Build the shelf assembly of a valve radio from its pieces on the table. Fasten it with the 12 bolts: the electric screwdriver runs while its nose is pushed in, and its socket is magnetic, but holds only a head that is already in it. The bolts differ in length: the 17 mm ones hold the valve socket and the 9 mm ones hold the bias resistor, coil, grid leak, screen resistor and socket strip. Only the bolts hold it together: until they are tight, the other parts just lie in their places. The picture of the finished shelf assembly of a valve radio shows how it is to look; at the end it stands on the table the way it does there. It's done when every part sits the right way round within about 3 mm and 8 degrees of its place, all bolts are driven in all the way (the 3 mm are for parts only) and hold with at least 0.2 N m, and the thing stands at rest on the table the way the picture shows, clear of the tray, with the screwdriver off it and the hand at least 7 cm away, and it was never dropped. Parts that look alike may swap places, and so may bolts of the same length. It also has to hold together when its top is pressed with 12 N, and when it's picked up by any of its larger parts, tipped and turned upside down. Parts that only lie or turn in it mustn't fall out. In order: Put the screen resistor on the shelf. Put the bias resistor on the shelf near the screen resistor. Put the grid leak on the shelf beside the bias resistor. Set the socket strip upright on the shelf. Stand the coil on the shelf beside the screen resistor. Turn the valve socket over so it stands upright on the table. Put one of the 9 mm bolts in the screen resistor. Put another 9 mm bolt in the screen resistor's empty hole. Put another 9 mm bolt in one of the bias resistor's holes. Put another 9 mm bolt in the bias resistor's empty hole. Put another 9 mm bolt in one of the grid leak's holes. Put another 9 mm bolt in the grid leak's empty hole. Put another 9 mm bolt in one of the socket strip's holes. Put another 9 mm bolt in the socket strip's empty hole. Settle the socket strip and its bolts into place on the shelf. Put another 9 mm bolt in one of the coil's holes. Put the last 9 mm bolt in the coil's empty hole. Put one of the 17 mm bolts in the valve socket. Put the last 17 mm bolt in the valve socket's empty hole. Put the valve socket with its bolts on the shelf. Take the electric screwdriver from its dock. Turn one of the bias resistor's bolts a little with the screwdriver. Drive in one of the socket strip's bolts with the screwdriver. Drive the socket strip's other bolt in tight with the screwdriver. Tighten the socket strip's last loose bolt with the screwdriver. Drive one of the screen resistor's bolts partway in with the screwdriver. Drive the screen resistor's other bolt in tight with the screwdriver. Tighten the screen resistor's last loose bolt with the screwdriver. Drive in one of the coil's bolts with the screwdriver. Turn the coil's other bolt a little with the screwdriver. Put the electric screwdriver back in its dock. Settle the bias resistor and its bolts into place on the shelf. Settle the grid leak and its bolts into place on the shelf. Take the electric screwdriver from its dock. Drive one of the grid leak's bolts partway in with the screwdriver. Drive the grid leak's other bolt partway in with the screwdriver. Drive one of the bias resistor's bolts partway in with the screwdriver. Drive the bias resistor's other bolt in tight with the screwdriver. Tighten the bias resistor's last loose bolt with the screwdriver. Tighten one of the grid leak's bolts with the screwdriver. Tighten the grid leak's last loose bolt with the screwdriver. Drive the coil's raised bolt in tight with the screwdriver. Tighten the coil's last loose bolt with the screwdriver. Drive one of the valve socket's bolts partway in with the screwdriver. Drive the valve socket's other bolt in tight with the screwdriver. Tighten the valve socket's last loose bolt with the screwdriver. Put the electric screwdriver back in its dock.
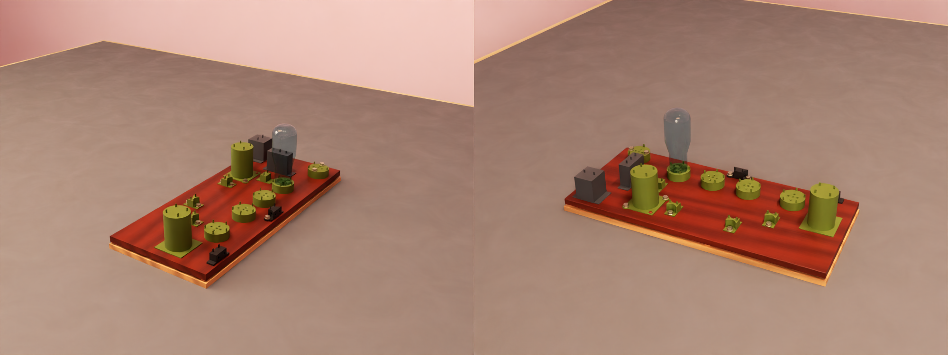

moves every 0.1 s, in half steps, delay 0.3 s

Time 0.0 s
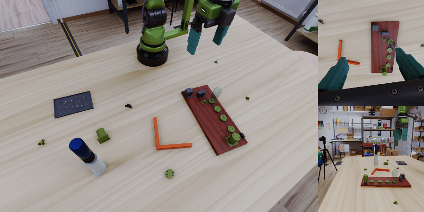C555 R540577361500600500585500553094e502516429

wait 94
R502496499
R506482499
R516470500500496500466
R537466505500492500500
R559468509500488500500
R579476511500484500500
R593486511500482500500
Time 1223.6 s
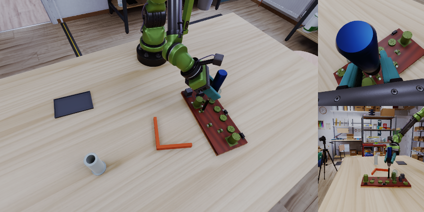C555 R560612346576565493490500400037e508521406

hold
hold
hold
hold
hold
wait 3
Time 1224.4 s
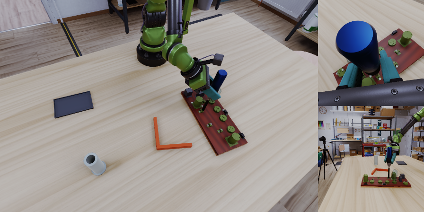C555 R560612346576565493490500400037e508521406

hold
hold
hold
hold
hold
hold
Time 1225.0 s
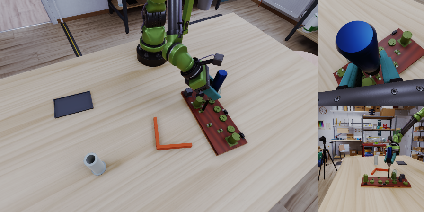C555 R560612346576565493490500400037e508521406

R500502500
R499502498
R498500496
hold
R499496498
R499492498
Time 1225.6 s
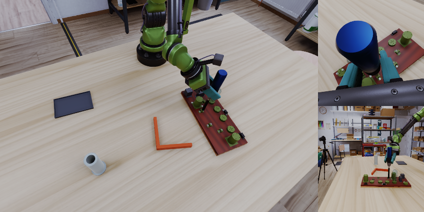C555 R560612346576565493490500400037e508521406

R503486496
R506480494
R510478492
R513480491
R511488494
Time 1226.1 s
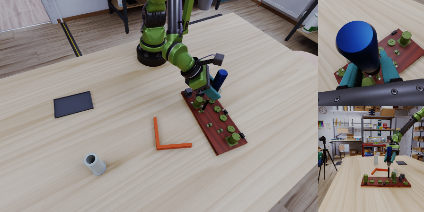C555 R560611346576565493490501400037e508521406

hold
hold
R499498498
hold
hold
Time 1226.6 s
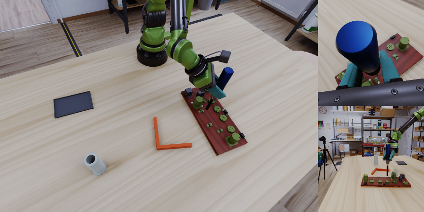C555 R562608344576565493490501400037e508521407

hold
hold
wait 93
R499502498
R498508496
R500514496
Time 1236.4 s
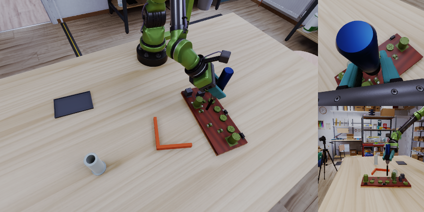C555 R562608344576565493490501400037e508521407

R500518496
R500516496
R499516498
R500514500
R500508500
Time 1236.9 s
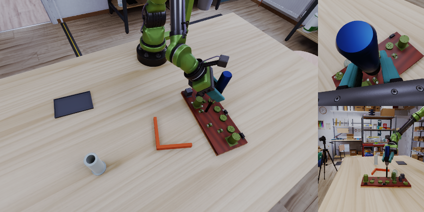C555 R562611343576565493490501400037e509522405

R500504500
hold
R498502501
R498502501
hold
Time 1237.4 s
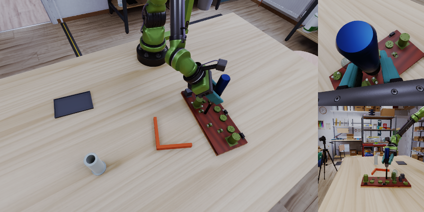C555 R562614343576565493490501400037e509523403

R500500500
hold
hold
hold
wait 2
R500502500
